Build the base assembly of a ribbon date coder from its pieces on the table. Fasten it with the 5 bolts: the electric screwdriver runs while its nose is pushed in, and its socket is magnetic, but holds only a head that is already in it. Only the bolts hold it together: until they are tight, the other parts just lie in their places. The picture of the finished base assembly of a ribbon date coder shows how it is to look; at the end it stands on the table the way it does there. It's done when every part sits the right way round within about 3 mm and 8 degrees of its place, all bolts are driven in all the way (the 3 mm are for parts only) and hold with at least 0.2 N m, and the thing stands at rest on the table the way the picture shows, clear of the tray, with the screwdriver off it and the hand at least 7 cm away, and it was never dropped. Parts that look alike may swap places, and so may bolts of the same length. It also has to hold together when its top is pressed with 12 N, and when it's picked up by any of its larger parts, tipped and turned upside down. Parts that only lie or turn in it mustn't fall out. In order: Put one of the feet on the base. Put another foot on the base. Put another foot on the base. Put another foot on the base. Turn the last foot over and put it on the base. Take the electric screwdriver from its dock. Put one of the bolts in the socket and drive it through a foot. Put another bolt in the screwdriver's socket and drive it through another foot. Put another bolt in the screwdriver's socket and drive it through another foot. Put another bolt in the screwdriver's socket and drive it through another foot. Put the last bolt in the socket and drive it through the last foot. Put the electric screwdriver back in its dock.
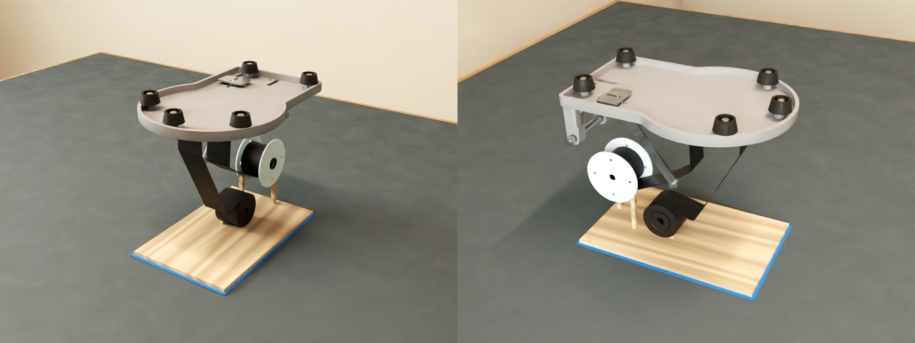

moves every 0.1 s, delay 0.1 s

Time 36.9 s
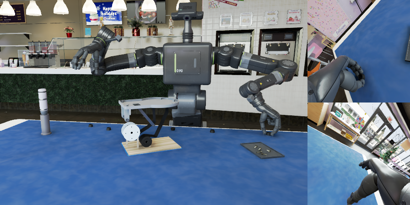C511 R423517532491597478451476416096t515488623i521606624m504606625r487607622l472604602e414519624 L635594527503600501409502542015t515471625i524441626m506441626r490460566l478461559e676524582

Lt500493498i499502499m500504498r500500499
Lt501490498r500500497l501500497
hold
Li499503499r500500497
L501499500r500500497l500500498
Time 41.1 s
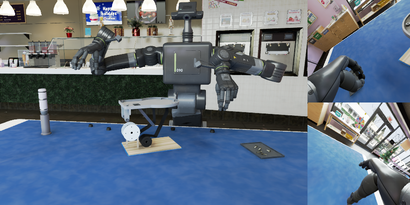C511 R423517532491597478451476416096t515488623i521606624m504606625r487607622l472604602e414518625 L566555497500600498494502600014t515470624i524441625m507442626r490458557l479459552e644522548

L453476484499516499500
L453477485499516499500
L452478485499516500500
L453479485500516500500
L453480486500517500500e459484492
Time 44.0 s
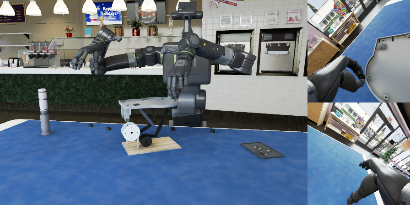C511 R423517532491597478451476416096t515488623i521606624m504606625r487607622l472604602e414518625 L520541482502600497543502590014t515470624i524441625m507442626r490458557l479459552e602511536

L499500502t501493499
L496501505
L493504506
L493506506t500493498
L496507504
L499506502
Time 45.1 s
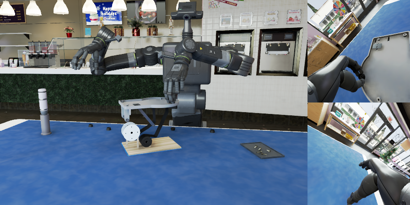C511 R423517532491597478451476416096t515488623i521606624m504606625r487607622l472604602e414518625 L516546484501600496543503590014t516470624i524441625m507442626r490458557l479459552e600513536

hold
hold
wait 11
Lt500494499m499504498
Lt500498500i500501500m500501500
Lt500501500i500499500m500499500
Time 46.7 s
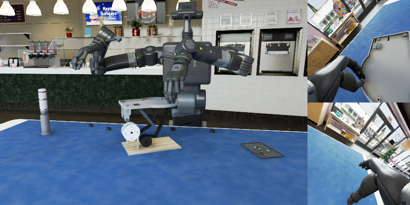C511 R423517532491597478451476416096t515488623i521606624m504606625r487607622l472604602e414518625 L516546484501600496543503590014t516470624i524441626m506442626r490458557l479459552e600514536

Lt500501500i500498500
Lt500502500i500498500m500498500
Lt500502500i500497500m500497500
Lt500505500i500494500m500493500r500500501l500500501
Lt500509500i500489500m500486500r500501504l500502503
Lt500506500m500484499
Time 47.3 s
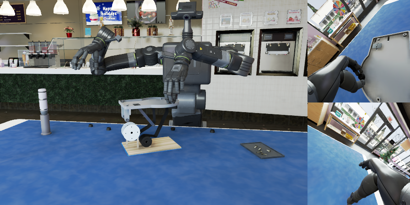C511 R423517532491597478451476416096t515488623i521606624m504606625r487607622l472604602e414518625 L516546484502600497543502590021t516474625i524437626m506438625r490458558l479459552e600514536

Lt499502500m500487499l500501502
Lm500496500r500500502l500500502
Lm500503501r500500502
Lm500505501r500500502
Lm500504500r500500502l500500502
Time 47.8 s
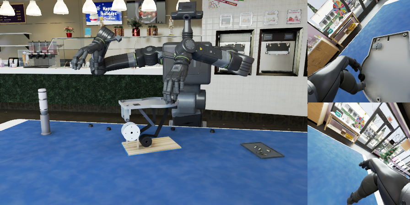C511 R423517532491597478451476416096t515488623i521606624m504606625r487607622l472604602e414518625 L516546484502600497543502590038t515479625i524428626m506424625r490459562l478460556e600514536

Lr500500502
Lr500500502
Lr500501502l501501502
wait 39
Ri501500500r500489501l500498501
Ri502500500m501500500r500458494l502476507
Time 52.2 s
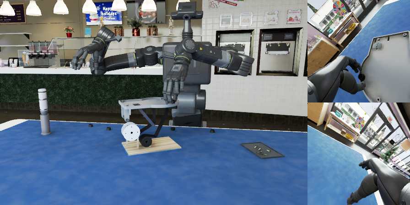C511 R423517532491597478451476416096t515488623i521606624m504606625r487606622l472604602e414518625 L516546484502600497543502590036t515479625i524428626m506428625r490460566l479461560e600514536

Ri502500500m502500500r502437467l506446496
Rm502500500r503449448l507439468
Rl504463454
Rl502489463
Rl500500484
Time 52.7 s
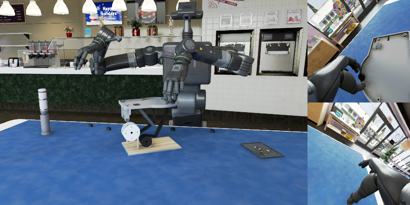C511 R423517532491597478451476416096t515488623i523606624m506606625r490540572l478538569e414518625 L516546484502600497543502590036t515479625i524428626m506428625r490460566l479461560e600514536

Rr500501495l501500495
Rl500500498
Rr500500498
Rr500500499
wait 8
R502500501501501500500t500503501i501494501m500497500
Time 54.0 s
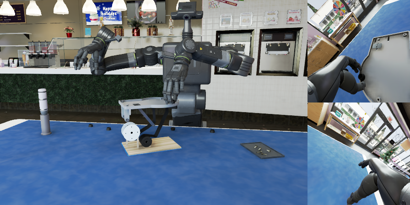C511 R423517532491597478451476416096t515488623i523606624m506606625r490540566l479539560e414518625 L516546484502600497543502590036t515479625i524428626m506428625r490460566l479461560e600514536

R504506501502501499500t500509501i501488501m500491500 L501495501
R506515502503502498500t500512501i500486501m500488500 L502491501
R509529504505503497500t500512500i500488500m500488500 L504482501
R512539506506504496500t500511500i500489500m500488500 L509477503e507487498
R515546509507504496500t500513500i500489500m500488500 L526481507498498501500
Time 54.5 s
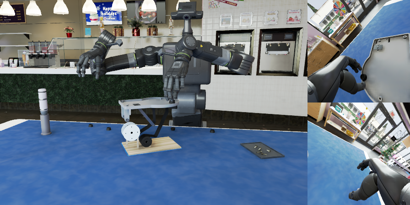C511 R425525533493598483448482417074t515501624i524589626m506593625r490540566l479539560e414520625 L517542484501600497543503590036t515479625i524428626m506428625r490460566l479461560e600512536

R515549511507504496500t500514500i500488500m500488500 L544490511497496502500
R515550513506503496500t500512500i500495500m500489500 L554498513496496502500
R515550514505503496500t500503500i500496500m500495500 L555502513496496501500
R513550517504503497500t500502500i500498500m500496500 L554505514496496501500
R511551519504503497500t500502500i500497500r500500499 L554505514496496501500e553506515
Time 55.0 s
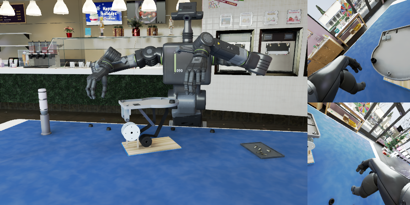C511 R432551539499600494442495419046t515516624i524577626m506577625r490540566l479539560e415524630 L538539490499600490537509592036t515479625i524428626m506428625r490460566l479461560e621513537

R511551520504502497500t500511499i499493499m500494499r500500497l500500498 L554505514496496501500
R511549519504502497500t501519496i499490498m500490497l501500497 L554505514497496501500
R509543516503502498500t500499500i500502500m500501500r500500501l501500500 L554505515497496501500
R507537512l500500502e502503506 L553505515496496502500
R505527508l500500502 L553504515495496503500
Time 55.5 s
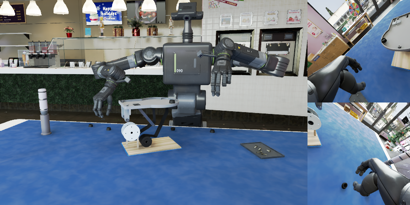C511 R436575548503600500438502421030t516526623i523571625m506572624r490540565l479539558e415526636 L565542497498599483530517594036t515479625i524428626m506428625r490460566l479461560e647517548

R503517504 L552504515495496503500
R502509502 L548504514495496502500
L539503511496496502500
L527502508497497501500
L517502505498497501500
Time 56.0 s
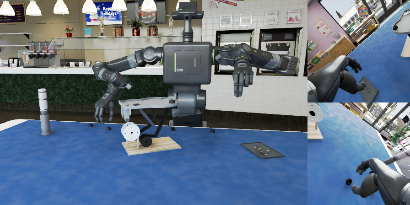C511 R437582550503600500438502421042t515519624i524575625m506576625r490540566l479539560e416527638 L587543503495596474523526594036t515479625i524428626m506428625r490460566l479461560e668516567

hold
hold
L500499500
R500499500
L501499500499500500500
hold
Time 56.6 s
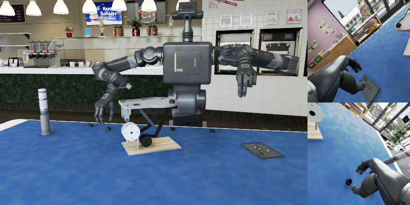C511 R437582550503600500438502421042t515519624i524575625m506576625r490540566l479539560e415527638 L590544504495596473521528594036t515479625i524428626m506428625r490460566l479461560e671516572

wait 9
Rt500502500i500499500m500499500
R503501500
R506504500t500507499i500497499m500497499r500500498l500500498
R507509500t500507499i500497499m500497499r500500497
R506512501t500507499i500497500l501500497
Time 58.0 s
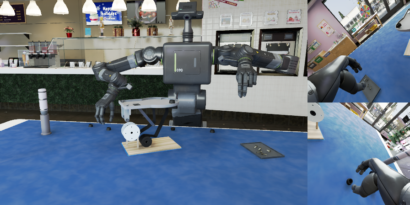C511 R438582550503600500438502421038t515521624i524574625m506574625r490540566l479539559e416528637 L590544504495596472521528594036t515479625i524428626m506428625r490460566l479461560e672516572

R504515501i500498500m500498500r500500497l501501497
R502515500t500495501i500500501m500500501r500500499l501500500
R500513500r500500502l500500502
R500509500
R500505500
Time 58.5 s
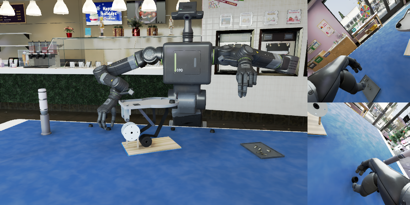C511 R440589550503600500438502421034t515523624i524572625m506572625r490540563l479539557e417533637 L590544504495596472521528594036t515479625i524428626m506428625r490460566l479461560e672516572

Rr500500502l500500502
Rl500500501
Rt500501500i500498500m500499500
Rt500505500i500494500m500495500
hold
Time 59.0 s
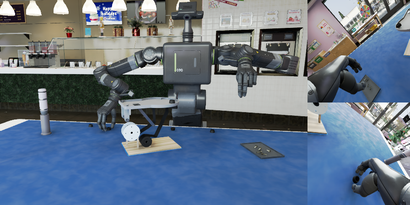C511 R440591550503600500438502421035t515522624i524571626m506572625r490540566l479539559e418533637 L590544504495596472521528594036t515479625i524428626m506428625r490460566l479461560e672516572

Rt500505500i500494500m500495500
Rt500504500i500494500m500495500
Rt500504500i500494500m500495500
Rt500504500i500494500m500495500
Rt500504500i500494500m500495500
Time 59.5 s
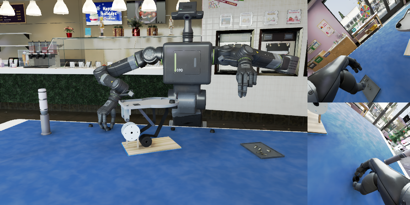C511 R440591550503600500438502421020t515528624i524562626m506564625r490540566l479539559e418533637 L590544504495596472521528594036t515479625i524428626m506428625r490460566l479461560e672516572

Rt500499500i500499500m500495500
Rt500499500m500495500
Rm500495500
Rt500506499i500495499m500500499r500500499
Rt500511497i499493498m500499498r500500497l500500498
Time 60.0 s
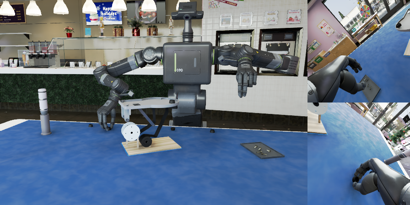C511 R440591550503600500438502421016t515528625i524560626m506558626r490540566l479539559e418533637 L590544504495596472521528594036t515479625i524428626m506428625r490460566l479461560e672516572

hold
Rt501509498m500497499r500500497l501500497
Rr500500497
Rl501501498
Rr500500497l500500498
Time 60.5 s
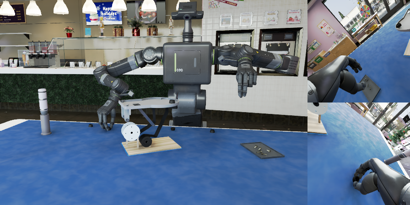C511 R440591550503600500438502421013t514530624i524558626m506559625r491540562l479539556e418533637 L590544504495596472521528594036t515479625i524428626m506428625r490460566l479461560e672516572

Rl500500498
Rt502508498r499501497l500500498
Rl500501498
hold
Rr500501499l500501499
hold
Rr500502499
hold
R501497500
R501493500
R501481497
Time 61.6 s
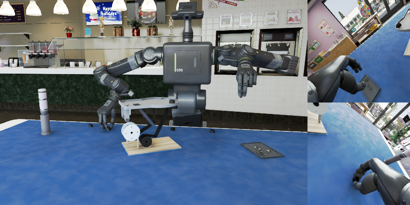C511 R440591550503600500438502421013t515530624i524558626m506559625r490543557l478541552e418533637 L590544504495596472521528594036t515479625i524428626m506428625r490460566l479461560e672516572

R502469492
R503459484500498500500t502509498
R505455476501497499500
R506454469501495499500
R506455466500495500500
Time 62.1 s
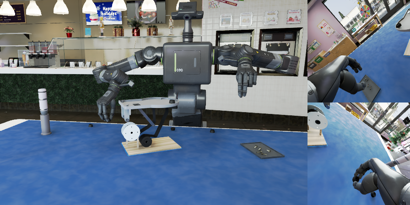C511 R441576544504600500440502420013t515530624i524558626m506559625r490543557l478541552e417533632 L590544504495596472521528594036t515479625i524428626m506428625r490460566l479461560e672516572

R507457465499494500500
R508457463499494500500
R510458462500494500500 L500499501
R511460461500493501500
R513463461499493501500t501508498
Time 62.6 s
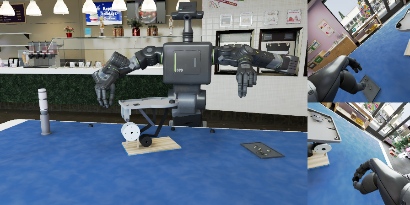C511 R444556528504600500448503415013t515530624i524558626m506559625r490543557l478541552e423536611 L590544504495596472521528594036t515479625i524428626m506428625r490460566l479461560e671516572

R514464459499493500500
R516467459499493500500
R517469458500492500500
R519473457500492500500
R522477455499491500500
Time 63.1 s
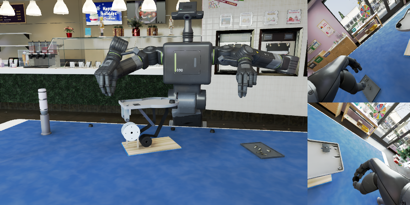C511 R452538505504600501460503408013t515530624i524558626m506559625r490543557l478541552e433531588 L590544504495596472521528594036t515479625i524428626m506428625r490460566l479461560e671516572

R525486455499491500500
R527494455499491500500
R525505461499492500500
R521513468499494500500e521495482
R514516479499496500500
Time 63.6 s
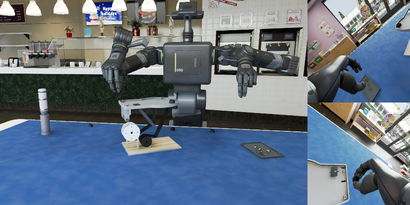C511 R465532483504600502474503403013t515530624i524558626m506559625r490543557l478541552e448523571 L590544504495596472521528594036t515479625i524428626m506428625r490460566l479461560e671516572

R507515490499498500500
R502509498
R500504501
hold
hold
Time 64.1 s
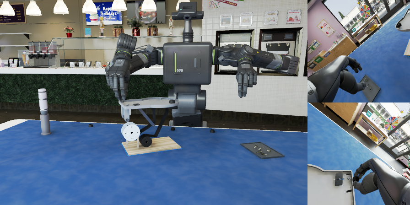C511 R469538477504600502478503402013t515530624i524558626m506559625r490543557l478541552e451523568 L590544504495596472521528594036t515479625i524428626m506428625r490460566l479461560e672516572

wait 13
R500499501
R503500500
R507502499
R509505498
R508507498
